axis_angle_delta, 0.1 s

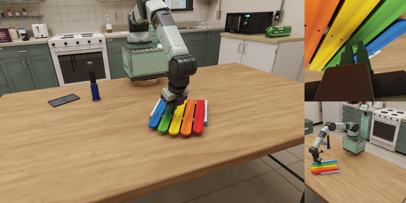R 539 -60 54, -34 -6 -94, 19 -98 0, 11. Camera 1168 -337 431, -86 28 -43, 32 95 -4

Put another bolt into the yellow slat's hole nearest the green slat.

position: 0.0 -3.0 1.1; rotation: 0.16 -0.95 0.27 1.9
